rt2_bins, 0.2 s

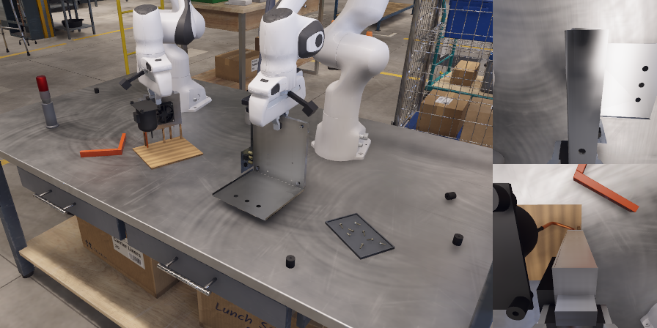R 363 -160 928, 0 0 -100, -36 -93 0, 25. L 374 322 963, -9 1 -100, 99 -6 -9, 4. Camera 1266 853 1408, -71 -51 -48, -58 81 0

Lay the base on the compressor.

0 124 130 128 128 128 111 254 128 128 128 128 128 128 255
